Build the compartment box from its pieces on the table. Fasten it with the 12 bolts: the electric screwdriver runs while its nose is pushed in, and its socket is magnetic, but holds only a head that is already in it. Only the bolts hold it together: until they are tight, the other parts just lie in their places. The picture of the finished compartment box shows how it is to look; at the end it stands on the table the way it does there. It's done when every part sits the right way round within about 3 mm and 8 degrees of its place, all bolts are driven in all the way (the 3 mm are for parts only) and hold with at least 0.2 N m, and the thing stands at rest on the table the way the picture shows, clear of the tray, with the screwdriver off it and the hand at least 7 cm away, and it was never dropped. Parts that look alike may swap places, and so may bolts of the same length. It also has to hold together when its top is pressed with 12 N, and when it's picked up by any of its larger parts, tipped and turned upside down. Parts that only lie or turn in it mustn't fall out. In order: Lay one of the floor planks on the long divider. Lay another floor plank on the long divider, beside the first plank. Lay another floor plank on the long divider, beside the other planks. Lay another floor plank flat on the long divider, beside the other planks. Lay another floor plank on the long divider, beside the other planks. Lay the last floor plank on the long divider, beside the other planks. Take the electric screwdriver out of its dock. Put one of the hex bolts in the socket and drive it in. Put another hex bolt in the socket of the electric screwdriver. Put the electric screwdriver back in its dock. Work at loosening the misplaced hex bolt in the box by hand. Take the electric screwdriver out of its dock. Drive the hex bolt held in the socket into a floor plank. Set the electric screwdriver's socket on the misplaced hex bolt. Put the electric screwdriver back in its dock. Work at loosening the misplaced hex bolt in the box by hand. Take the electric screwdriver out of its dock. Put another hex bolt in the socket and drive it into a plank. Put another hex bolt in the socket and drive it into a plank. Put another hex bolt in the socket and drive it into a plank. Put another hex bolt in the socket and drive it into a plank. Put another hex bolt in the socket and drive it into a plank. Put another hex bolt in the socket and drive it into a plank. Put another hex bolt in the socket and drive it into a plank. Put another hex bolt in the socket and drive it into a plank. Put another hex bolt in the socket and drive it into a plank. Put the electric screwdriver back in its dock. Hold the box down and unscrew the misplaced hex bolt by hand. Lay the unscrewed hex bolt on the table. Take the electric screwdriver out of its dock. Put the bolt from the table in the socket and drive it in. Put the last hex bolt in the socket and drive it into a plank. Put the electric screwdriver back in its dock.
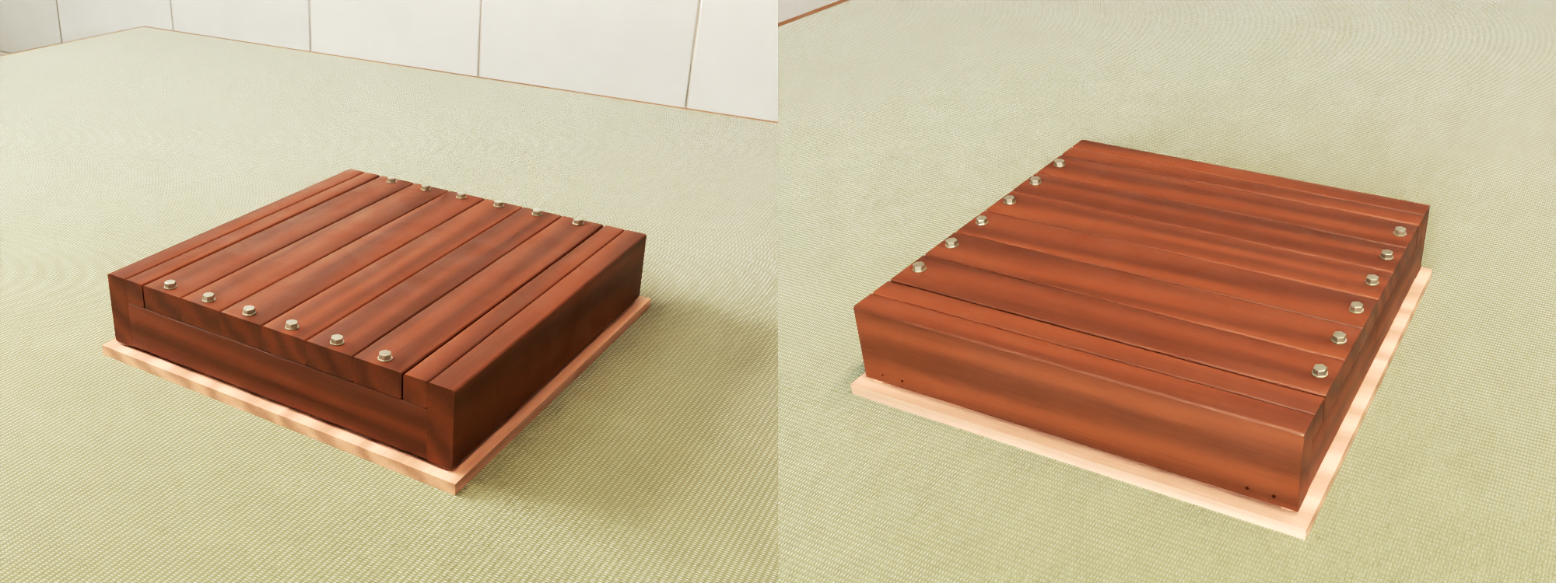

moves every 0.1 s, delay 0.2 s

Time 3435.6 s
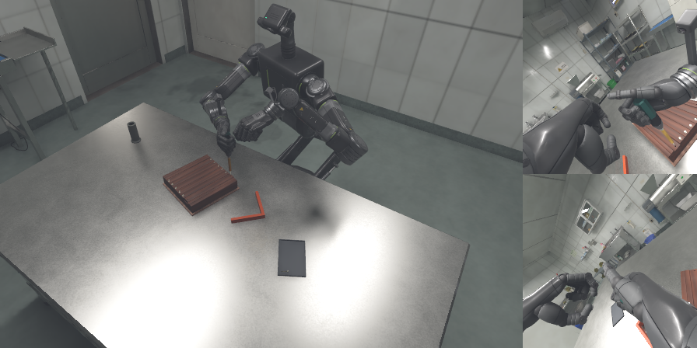C544 R480706505583502444444503417000t566595580i522548573m505546573r488544573l471547574e438733623 L484699498472595487588531537006t518468606i518438608m506457574r490459566l479461559e581707500

hold
hold
hold
hold
hold
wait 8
